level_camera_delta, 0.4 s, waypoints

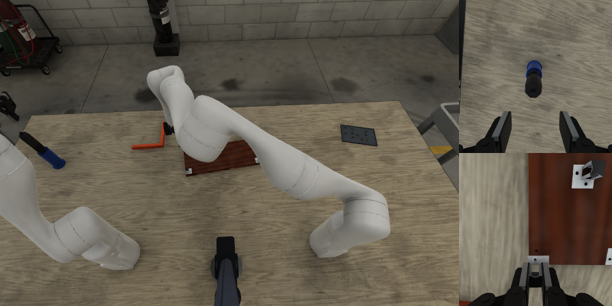R -184 746 536, 0 100 0, 19 0 -98, 12. L -698 527 471, 0 100 0, 96 0 27, 51. Camera 813, 0 84 55, 100 0 0

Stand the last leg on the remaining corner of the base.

R500508500500500500488 L500500500
